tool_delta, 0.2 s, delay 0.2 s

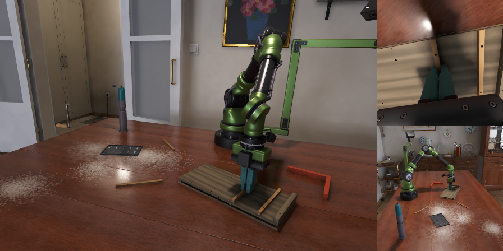R 177 340 578, 0 100 -1, 76 -1 -65, 6. Camera 371, 1 27 96, 100 -3 0

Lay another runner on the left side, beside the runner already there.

R500500500500500500512
